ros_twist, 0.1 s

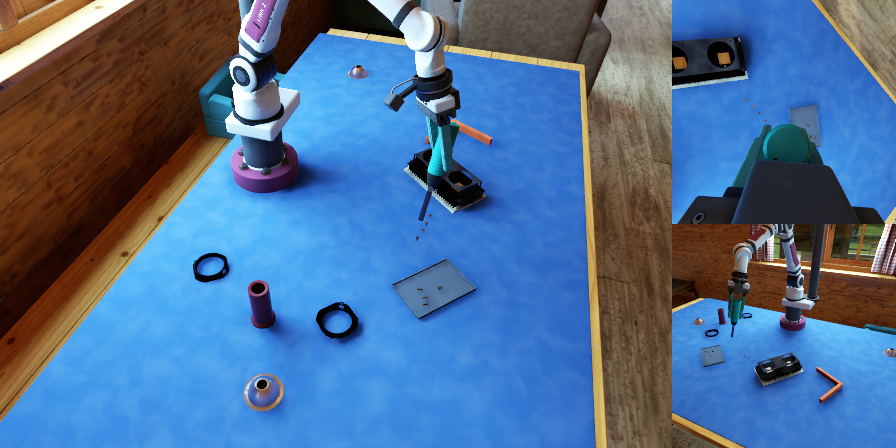R 445 -108 228, 27 -6 -96, 56 -80 21, 34. Camera 486 -901 814, -22 67 -71, 95 31 0

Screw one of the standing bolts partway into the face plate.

twist: {linear: {x: -0.004, y: 0.174, z: -0.125}, angular: {x: 0.69, y: -0.24, z: -0.04}}
gripper: {position: 0.000}
